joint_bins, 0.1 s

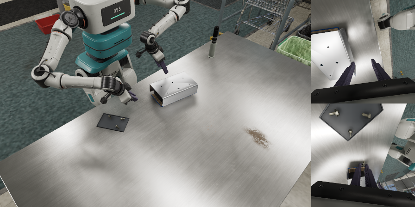R joints 45 58 -53 101 -78 73 -38, 425 -179 849, -6 62 -78, -92 28 29, 14. L joints 92 13 -106 107 84 -99 -15, 384 109 862, 10 40 -91, -95 31 3, 64. Torso joints 346. Base. Camera 1125 -832 1745, -46 54 -70, 76 65 1

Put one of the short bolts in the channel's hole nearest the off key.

124 119 132 122 137 123 111 16 128 128 128 128 128 128 128 127 128 128 128 128
